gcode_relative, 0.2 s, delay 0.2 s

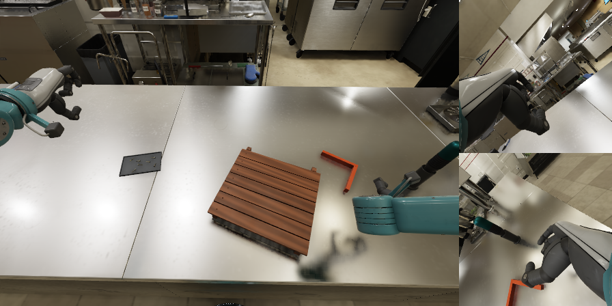R 427 -439 129, 85 -39 -34, -52 -72 -47, 29, tips 16 16 107, 16 78 107, 6 43 74. L 588 380 315, 64 -1 -77, -77 0 -64, 30, tips 16 -16 107, 16 -78 108, 6 -44 74. Base. Head 0 48. Camera 151 0 590, 67 0 -74, 0 -100 0

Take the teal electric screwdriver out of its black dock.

T1 G91 G1 X6.9 Y-32.6 Z4.4 A-5.5 B-2.7 C4.4 S29.1
T2 G91 G1 X0.0 Y0.0 Z0.0 A0.0 B0.0 C0.0 S29.8
